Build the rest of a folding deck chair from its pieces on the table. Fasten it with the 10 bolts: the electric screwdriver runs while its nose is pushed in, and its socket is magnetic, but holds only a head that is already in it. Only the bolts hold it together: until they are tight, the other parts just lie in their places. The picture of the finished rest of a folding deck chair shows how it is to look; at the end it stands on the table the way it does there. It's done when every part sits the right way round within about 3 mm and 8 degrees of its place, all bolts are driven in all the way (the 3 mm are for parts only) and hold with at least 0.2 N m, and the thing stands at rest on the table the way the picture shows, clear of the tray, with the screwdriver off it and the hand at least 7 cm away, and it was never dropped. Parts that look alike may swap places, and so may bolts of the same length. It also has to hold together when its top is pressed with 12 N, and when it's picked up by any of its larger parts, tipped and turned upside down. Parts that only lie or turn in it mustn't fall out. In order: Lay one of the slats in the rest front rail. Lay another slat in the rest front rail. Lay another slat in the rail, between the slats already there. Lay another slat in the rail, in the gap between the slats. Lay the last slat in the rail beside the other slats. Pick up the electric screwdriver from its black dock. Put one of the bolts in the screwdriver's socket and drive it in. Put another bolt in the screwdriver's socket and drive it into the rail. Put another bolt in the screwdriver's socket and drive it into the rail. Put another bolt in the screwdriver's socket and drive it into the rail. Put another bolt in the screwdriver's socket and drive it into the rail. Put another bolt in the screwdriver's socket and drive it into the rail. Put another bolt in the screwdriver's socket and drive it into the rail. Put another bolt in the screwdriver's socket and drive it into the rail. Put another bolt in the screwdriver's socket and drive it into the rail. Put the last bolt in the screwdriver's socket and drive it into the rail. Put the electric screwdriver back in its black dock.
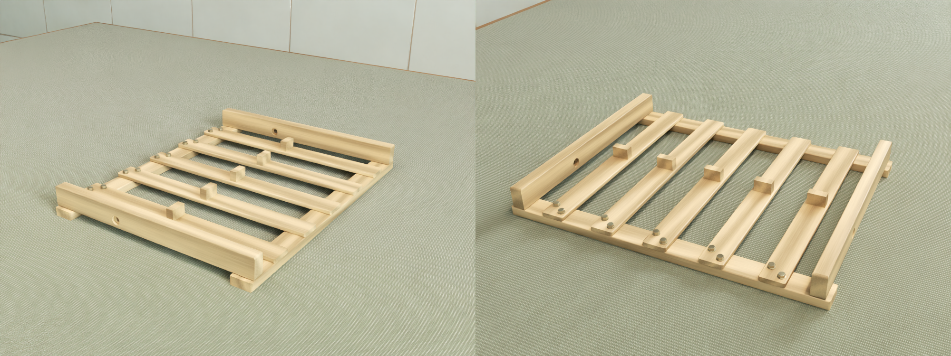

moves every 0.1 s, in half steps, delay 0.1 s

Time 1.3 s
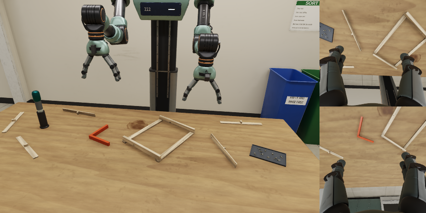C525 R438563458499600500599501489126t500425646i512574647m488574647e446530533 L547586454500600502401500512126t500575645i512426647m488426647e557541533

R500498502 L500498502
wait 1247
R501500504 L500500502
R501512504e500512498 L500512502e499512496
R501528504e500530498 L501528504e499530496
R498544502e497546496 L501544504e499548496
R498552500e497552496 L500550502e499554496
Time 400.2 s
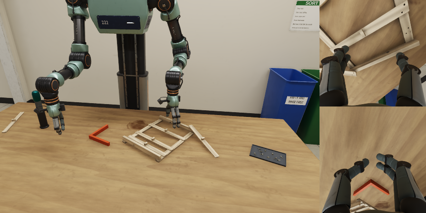C525 R379634464502600503468498595016t500483645i512516647m488516647e388566541 L518635494502600501468500595112t500566648i512437649m488437650e534559571

hold
Lt500501500
L500498502t500497500i500503500m500503500
L506496497500498502500t500494500i500505500m500506500
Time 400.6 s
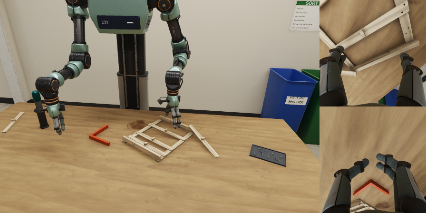C525 R379634464502600503468498595016t500483645i512516647m488516647e388566541 L518635494502600501468500595126t500575645i512426647m488427646e534559571

L513494492502496502500t500493500i500507500m500507500
L523490482502490500500t500490500i500506500m500505500
L532486473504486499500t500495500i500506500m500507500
L545484462504482501500t500491500i500511500m500511500
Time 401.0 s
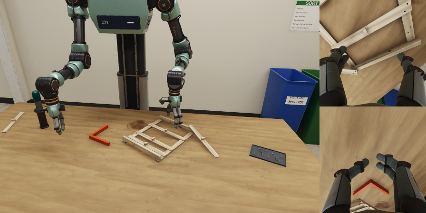C525 R379634464502600503468498595016t500483645i512516647m488516647e388566541 L519634493501600502466499594118t500568646i512433647m488434647e538558568

L551480455506480501500t500493500i500511500m500512500
L557480454506478501500t500493500i500511500m500512500
L557480454506478501500t500494500i500511500m500506500
L557482454506478501500t500494500i500511498m500511497
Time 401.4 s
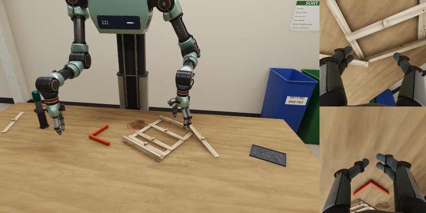C525 R379634464502600503468498595016t500483645i512516647m488516647e388566541 L530630483500600506452495588093t500557646i512446647m488447647e548556558

L555482455506478501500t500493500i500511494m500507499
L555486455506478501500t500492499i500512488m500513488
L557492454506478499500t500492497i500507491m500509490
L554502457506480499500t500491494i500510490m500512488
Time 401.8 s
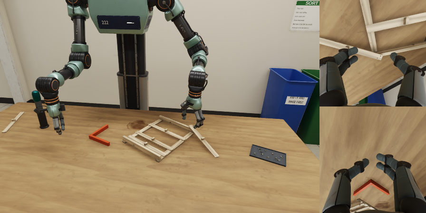C525 R379633464502600503468498595016t500483645i512516647m488516647e388566541 L542627474498599511439490578072t500549646i512462641m488459643e555552546

L550510459506480499500t500491491i500506494m500505493
L543524465504484499500t500489488i500511496m500510496
L534534472504486499500t500489489i500509498m500509498
L521540482502490498500t500492493i500513499m500512499
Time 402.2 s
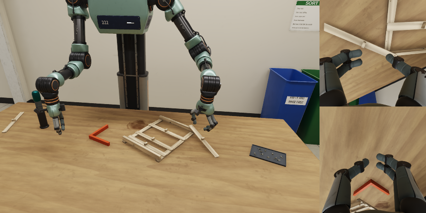C525 R379633464502600503468498595016t500483645i512516647m488516647e388566541 L552629466496599514429487569051t500538638i512470631m488470631e555552535

L513536490t500494497i500507500m500511500
L506528497500498498500t500495500i500505500m500505500
L502514500t500495500i500504500m500504500
L498506500t500493500
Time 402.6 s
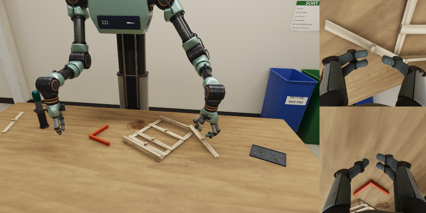C525 R379634464502600503468498595016t500483645i512516647m488516647e388566541 L557638462496599516425486565027t500527629i512482631m488483631e550554529

Lm500502500
Lt500495500
Lt500495500
Lt500498500
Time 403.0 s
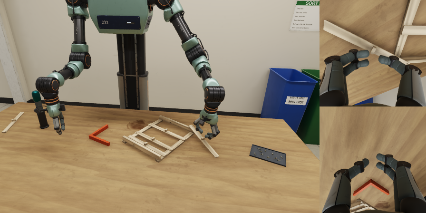C525 R379634464502600503468498595016t500483645i512516647m488516647e388566541 L557639462496599516425487565018t500520629i512485630m488485630e549554529

Lt500498499i500503499m500503499
Lt500496497i500505498m500505498
Lt500494497i500505498m500505498
Lt500499501i500498501m500498501
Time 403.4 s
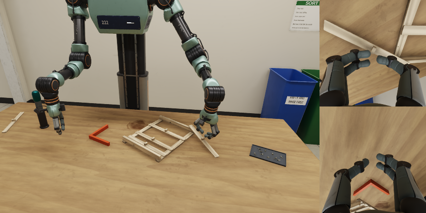C525 R379634464502600503468498595016t500483645i512516647m488516647e388566541 L557639462496599516425487565012t500517628i512487630m488487630e549554529

hold
hold
hold
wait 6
L498502502
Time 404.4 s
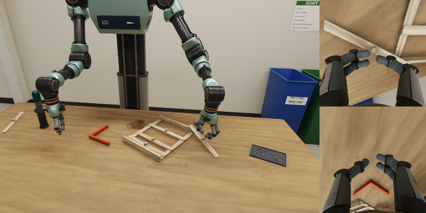C525 R379634464502600503468498595016t500483645i512516647m488516647e388566541 L557639462496599516425487565013t500515629i512486631m488486631e549554529

L499508504
L497514505500500502500
L495518505
L495520505
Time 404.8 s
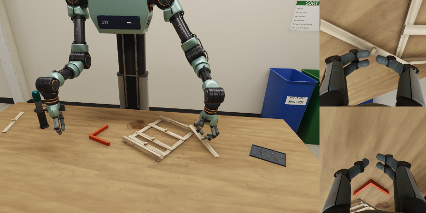C525 R379634464502600503468498595016t500483645i512516647m488516647e388566541 L557640462496599516425486565013t500515629i512486631m488486631e549555528

L497518505
L498512502
L498508502
hold
